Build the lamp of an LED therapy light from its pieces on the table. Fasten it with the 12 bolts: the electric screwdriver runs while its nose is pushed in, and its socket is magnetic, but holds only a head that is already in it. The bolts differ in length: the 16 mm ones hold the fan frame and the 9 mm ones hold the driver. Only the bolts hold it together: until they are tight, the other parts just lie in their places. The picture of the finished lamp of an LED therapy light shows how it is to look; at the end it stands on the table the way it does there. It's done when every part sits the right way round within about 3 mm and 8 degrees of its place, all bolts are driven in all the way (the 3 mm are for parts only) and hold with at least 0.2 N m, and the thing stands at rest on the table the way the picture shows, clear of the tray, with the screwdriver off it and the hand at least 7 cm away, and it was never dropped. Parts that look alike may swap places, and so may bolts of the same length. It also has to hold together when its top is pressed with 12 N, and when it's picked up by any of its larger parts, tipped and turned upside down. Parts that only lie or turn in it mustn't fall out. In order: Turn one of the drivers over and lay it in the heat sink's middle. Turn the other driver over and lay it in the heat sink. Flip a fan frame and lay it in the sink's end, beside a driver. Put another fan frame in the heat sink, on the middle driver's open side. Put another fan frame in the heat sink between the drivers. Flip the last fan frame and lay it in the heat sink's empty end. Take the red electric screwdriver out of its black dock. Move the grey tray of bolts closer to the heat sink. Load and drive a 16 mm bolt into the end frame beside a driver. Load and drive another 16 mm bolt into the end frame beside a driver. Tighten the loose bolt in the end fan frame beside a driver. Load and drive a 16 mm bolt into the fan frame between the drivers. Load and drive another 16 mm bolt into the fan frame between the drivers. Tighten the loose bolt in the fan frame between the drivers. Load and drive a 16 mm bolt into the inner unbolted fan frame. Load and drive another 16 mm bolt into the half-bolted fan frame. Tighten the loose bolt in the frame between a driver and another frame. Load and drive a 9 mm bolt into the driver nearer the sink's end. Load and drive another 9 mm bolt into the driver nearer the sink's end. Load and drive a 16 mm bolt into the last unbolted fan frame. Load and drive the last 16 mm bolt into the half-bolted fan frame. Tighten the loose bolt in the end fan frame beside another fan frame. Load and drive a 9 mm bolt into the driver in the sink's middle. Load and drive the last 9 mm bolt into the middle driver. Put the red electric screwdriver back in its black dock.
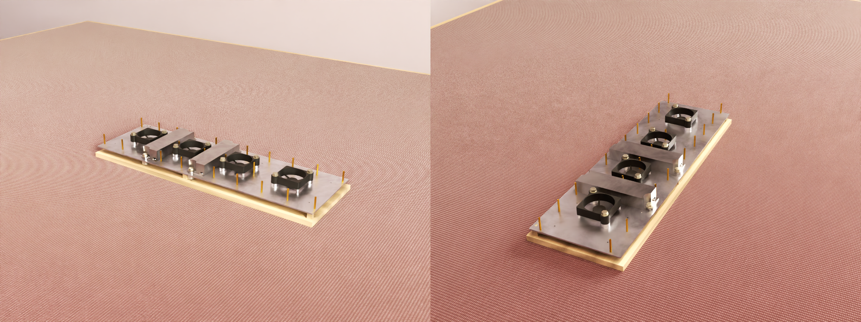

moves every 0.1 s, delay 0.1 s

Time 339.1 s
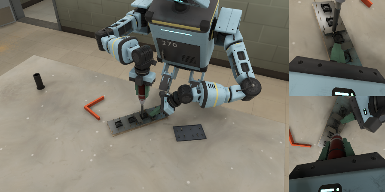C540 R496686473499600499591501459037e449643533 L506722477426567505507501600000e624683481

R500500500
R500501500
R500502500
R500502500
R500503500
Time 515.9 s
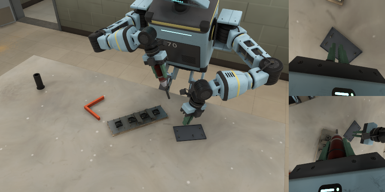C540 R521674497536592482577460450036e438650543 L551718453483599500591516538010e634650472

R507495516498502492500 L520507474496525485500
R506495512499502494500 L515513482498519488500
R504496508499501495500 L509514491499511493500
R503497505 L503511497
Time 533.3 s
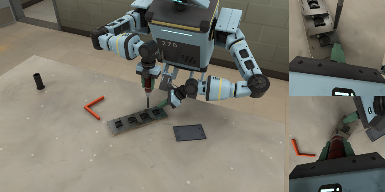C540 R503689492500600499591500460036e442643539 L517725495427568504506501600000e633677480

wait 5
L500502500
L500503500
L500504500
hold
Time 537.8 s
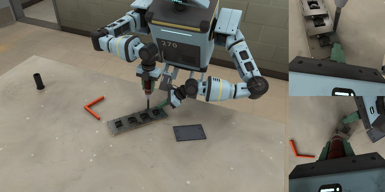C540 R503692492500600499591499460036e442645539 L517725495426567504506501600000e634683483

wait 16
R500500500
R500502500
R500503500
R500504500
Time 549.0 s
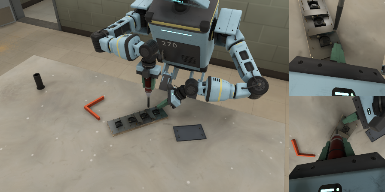C540 R504689492500600499591500459036e442647538 L517725495426568504506501600000e634682483

R500491500 L506480498502498499508
R500487501e500487500 L512477494505495496500
R501484501e498481501 L515484487511489491500
R502482501499501498500 L513494480517481486500
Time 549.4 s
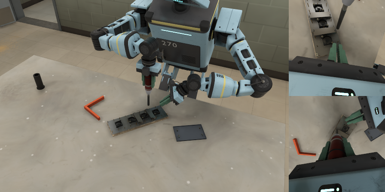C540 R504684493500600499591499459036e442642538 L521716492431572504497492600006e636677481

R508485505498502494500e495492504 L512501477519476483500
R514487508496504490500 L511500477519474483500
R519490511495505488500 L512501477518473483500e487491491
R520491512495505487500 L513502476516472483500
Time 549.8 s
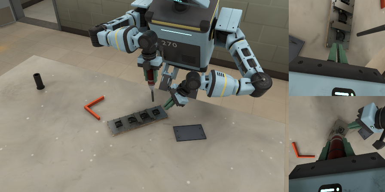C540 R509679496513599493588485455036e439641541 L527717482449586503456471585006e632674478

R520491511496504487500 L513501475513471483500
R518491510496504487500 L513500475512471483500
R517492509497504488500 L512500476510470483500
R515492508497504489500 L512500476508469483500
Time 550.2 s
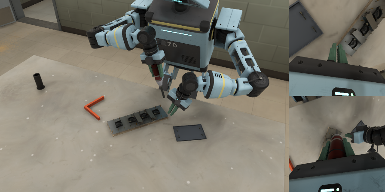C540 R517675500530594486581467451036e436646544 L532717471472596503418474551006e625671474

R512493507497503490500 L513501476506468483500
R510493506498502492500 L513501476504468484500e481490493
R509495505499502493500 L511505479502471486500
R508496503499502494500 L510511482501477488500
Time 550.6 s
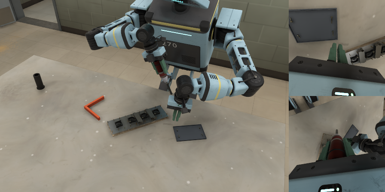C540 R522673503541589481574455449036e434649546 L538718461494600501400494506006e617668472

R505497502498501496500 L507514489500486492500
R503497502499501497500 L503511495500494497500
R502498502 L500508500
L500506500
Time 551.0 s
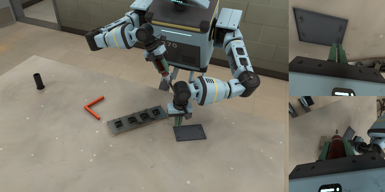C540 R524672503545587479571451449036e433650547 L540723458501600502400501493006e615669472

R501499500 L500504500
L500502500
hold
hold
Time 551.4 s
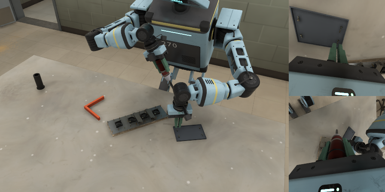C540 R524672503545587479571451449036e434650547 L540724458501600501400501493006e615669472

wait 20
L500501500
L500502501
L500504501499501500500
L500505501
L500505501499501500500
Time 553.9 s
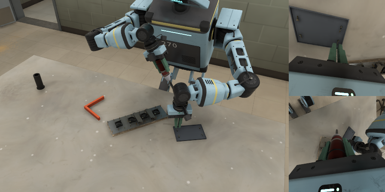C540 R524672503545587479571451449036e434650547 L540725458501600500400501494006e615670473

L500505500
L500505500500501500500
L500505500
L500505500
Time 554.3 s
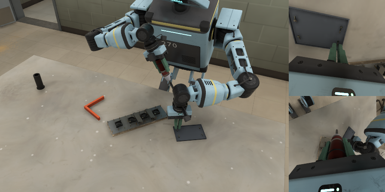C540 R524672503545587479571451449036e434650547 L540727458501600500400501495006e615671473

L500505500
L500505500
L500504500
L501504500
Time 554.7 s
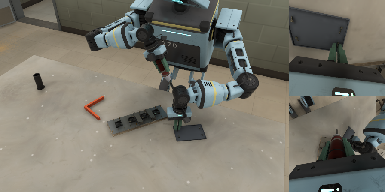C540 R524672503545587479571451449036e434650547 L540730458501600500400501495006e615672473

hold
L500500500
hold
hold
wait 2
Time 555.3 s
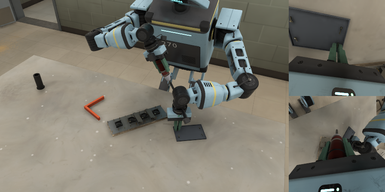C540 R524672503545587479571451449036e434650547 L539730458501600500400501495006e615672473

hold
hold
L501500500500500500494
hold
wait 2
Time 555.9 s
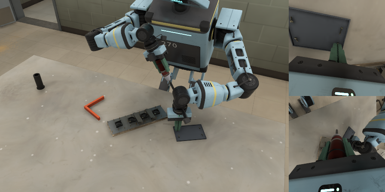C540 R524672503545587479571451449036e434650547 L540730458501600500400501495002e615672473

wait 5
L500495500
L500487500
L501478500500502500500
L501471503500505501500
L501474508502512505500
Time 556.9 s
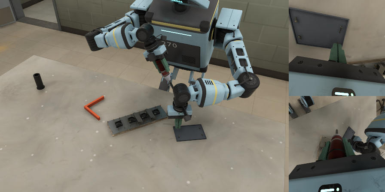C540 R524672503545587479571451449036e434650547 L540723458500600500400500497002e616668472

L502485515503524511500
L504494520503532515500
L505497522501534516500
L504496521500533517500
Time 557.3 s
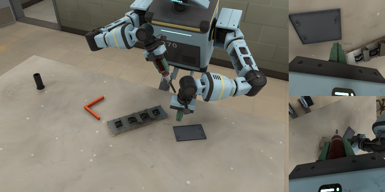C540 R524672503545587479571451449036e434650547 L541717465485599506407483534002e627668474

L504496522498533518500
L504496522496533519500
L505496522494532519500
L505495521493531520500
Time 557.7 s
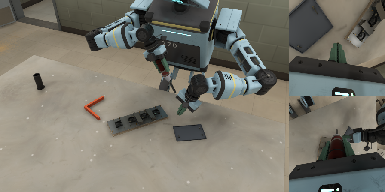C540 R524672503545587479571451449036e434650547 L543715475464592515442465574002e641670479

L505495522491530521500
L505495522489529522500e529498515
L506495522488528522500
L506495521486527523500
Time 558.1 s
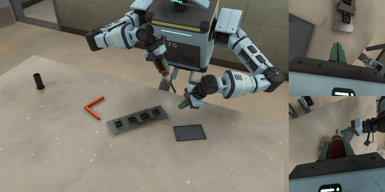C540 R524672503545587479571451449036e434650547 L545713484445580523492467594002e653670486

L505495521485526524500
L501493521485523522500
L495489520487518518500
L491488516491511512500
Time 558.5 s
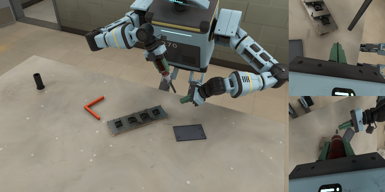C540 R524672503545587479571451449036e434650547 L546710493430565530533492594002e660671492

L491491509496505505500
L493494504
L496496501
L498498501
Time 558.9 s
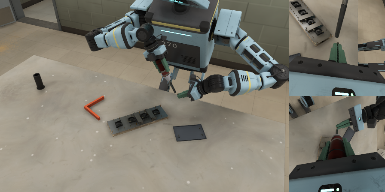C540 R524672503545587479571451449036e434650547 L543706497428561532540500591002e659671491

L499499501500500501500
L499500501
L500500501500500500500
L500500500
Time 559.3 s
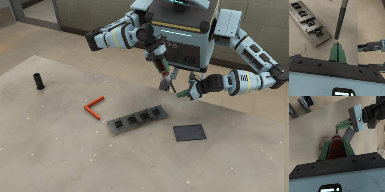C540 R524672503545587479571451449036e434650547 L542706497427561532540501591002e659672491

hold
hold
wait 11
L498499498
L497499497
